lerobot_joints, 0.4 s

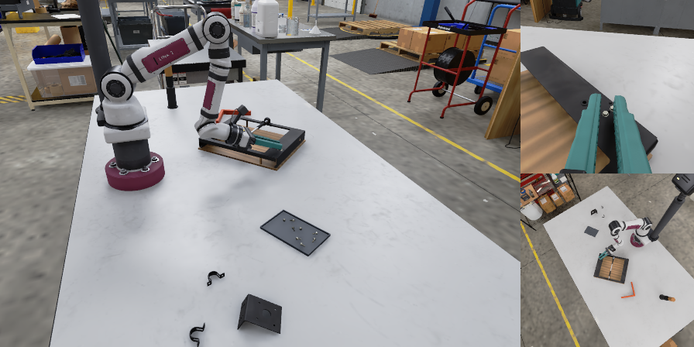R joints 10 57 138 141 101 -33, 448 -47 64, 93 -4 -36, -4 -100 -1, 13. Camera 53 -998 575, 29 81 -52, 94 -33 1
{"j1.pos": 10.0, "j2.pos": 57.0, "j3.pos": 138.1, "j4.pos": 141.3, "j5.pos": 101.3, "j6.pos": -33.2, "grip.pos": 17}

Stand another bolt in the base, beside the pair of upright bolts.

{"j1.pos": 18.2, "j2.pos": 52.6, "j3.pos": 139.5, "j4.pos": 132.8, "j5.pos": 96.0, "j6.pos": -37.9, "grip.pos": 23}
